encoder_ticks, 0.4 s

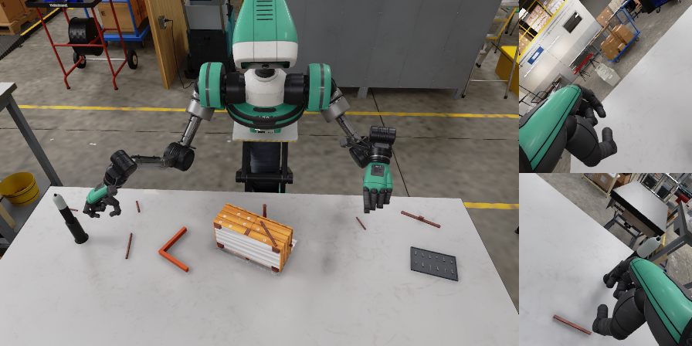R joints 49 21 13 89 -21 -105 52, 564 -505 168, 14 3 -99, 16 -99 -1, 17, tips 17 24 107, 17 69 108, 6 43 75, -10 40 66, -21 39 59. L joints 49 35 0 107 42 -84 -3, 609 310 292, 37 0 -93, -90 26 -35, 8, tips 17 -30 106, 18 -63 108, 6 -43 74, -10 -40 66, -21 -39 60. Torso joints 205. Base. Camera 1266 42 1053, -72 -4 -69, -5 100 -1
2604,2282,2191,3058,1813,856,2645,17,17,24,107,17,69,108,6,43,75,-10,40,66,-21,39,59,2602,2448,2052,3267,2527,1089,2010,8,17,-30,106,18,-63,108,6,-43,74,-10,-40,66,-21,-39,60,205,0,0,2048

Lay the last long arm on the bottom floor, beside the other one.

2495,2248,2215,3039,1812,974,2703,17,17,25,107,17,69,108,6,43,74,-10,40,66,-21,39,59,2602,2448,2052,3267,2527,1089,2010,8,18,-30,106,18,-63,108,6,-43,74,-10,-40,66,-21,-39,60,205,0,0,2048
